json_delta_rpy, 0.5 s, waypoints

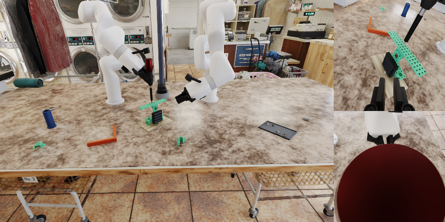R 373 -54 267, 11 70 -71, 99 -14 1, 29. L 390 112 153, 7 -89 -45, -94 -22 28, 12. Camera 1271 55 525, -89 -2 -45, 0 100 -3

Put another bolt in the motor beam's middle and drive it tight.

{"right": {"position": {"x": 0.0, "y": 0.0, "z": -2.4}, "grip": 0.00}, "left": {"position": {"x": 21.9, "y": 117.2, "z": -23.5}, "rotation": {"roll": 17.0, "pitch": 17.1, "yaw": 15.1}}}
